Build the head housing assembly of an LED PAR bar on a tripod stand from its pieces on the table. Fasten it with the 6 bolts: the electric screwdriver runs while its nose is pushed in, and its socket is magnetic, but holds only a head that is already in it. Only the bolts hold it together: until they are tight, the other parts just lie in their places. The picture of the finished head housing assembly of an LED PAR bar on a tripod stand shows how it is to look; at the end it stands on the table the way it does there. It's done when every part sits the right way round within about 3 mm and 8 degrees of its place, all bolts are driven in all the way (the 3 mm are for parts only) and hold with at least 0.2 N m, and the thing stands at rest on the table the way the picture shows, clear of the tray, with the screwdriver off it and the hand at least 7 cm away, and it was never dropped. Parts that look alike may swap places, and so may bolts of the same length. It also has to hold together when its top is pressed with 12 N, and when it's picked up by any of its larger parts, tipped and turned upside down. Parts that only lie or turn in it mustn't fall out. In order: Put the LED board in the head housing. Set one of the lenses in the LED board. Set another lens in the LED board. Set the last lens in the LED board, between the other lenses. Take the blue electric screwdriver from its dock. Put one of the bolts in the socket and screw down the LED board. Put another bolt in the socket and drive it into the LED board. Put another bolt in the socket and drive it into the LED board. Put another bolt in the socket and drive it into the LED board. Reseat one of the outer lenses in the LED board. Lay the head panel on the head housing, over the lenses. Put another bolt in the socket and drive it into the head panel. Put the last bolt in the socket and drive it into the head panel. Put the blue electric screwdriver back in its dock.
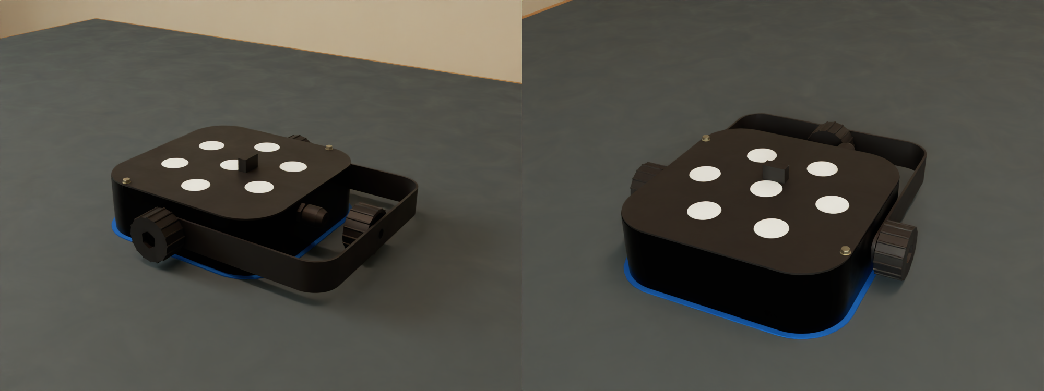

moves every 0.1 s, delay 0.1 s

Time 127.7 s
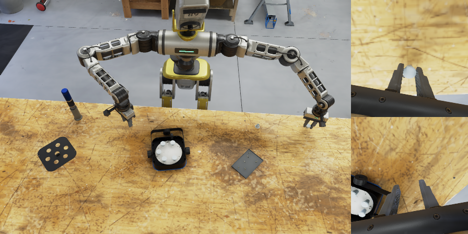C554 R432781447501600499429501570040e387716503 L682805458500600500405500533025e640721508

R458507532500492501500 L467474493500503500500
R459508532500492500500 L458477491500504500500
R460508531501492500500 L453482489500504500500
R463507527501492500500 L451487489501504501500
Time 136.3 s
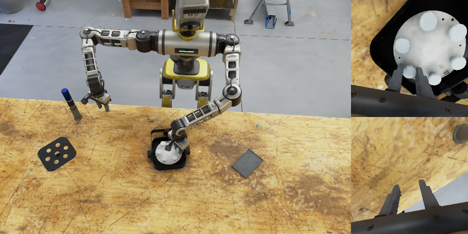C554 R398786473501600500412501548040e382718542 L501802417500600500434500575025e563730450

L500501500
hold
L500502500
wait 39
L500502500500500500514
L500502500500500500511
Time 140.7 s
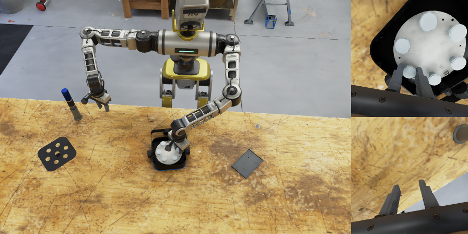C554 R398786473501600500412501548040e382718542 L501802417500600500434500575027e563730450

hold
L500495500
L500488501
L502482501
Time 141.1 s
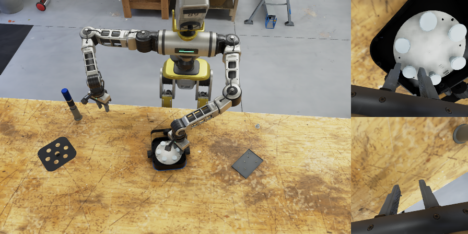C554 R398786472501600500412501548040e382718542 L501800417500600500434500575036e563729450

L506478502
L516476505
L528477511500500500506e535482499
L539482515
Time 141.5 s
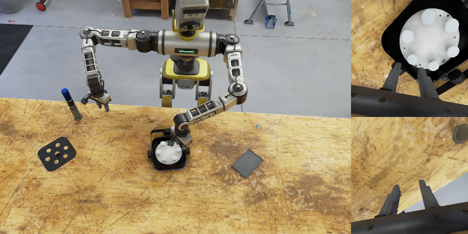C554 R398786472501600500413501548040e382718542 L506792419500600500434500575036e568725449

L545486517
L547490518501500500500
L547493518
L548495518
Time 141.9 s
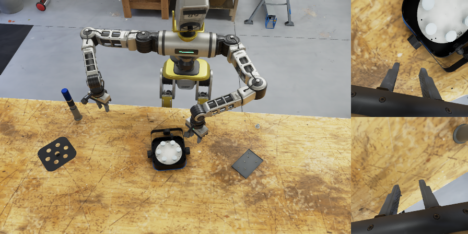C554 R398786472501600500413501548040e382719542 L527786427500600499434500575042e594719454

L548497518
L548498519
L548498519
L548499519
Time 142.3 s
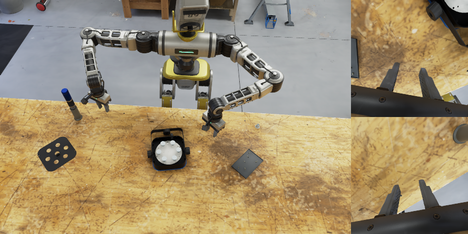C554 R398786472501600500412501548040e382719542 L546784434500600500434500575042e609718462

L548500518e538496535
L548501518
L547503518
L547505519
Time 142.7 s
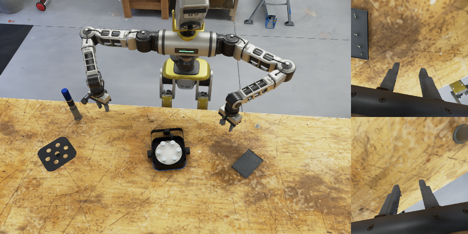C554 R398786472501600500412501548040e382718542 L569785444500600500434500575042e629717482

L547505518
L547506518
L547507518
L547509518
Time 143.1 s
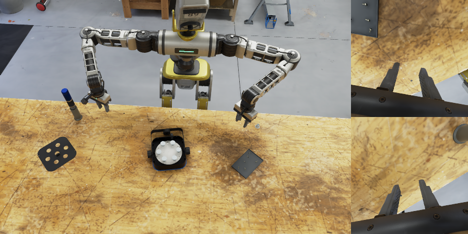C554 R398786472501600500412501548040e382718542 L587787451500600500434500575042e637718498

L546511517
L544516516
L541520515
L532523512
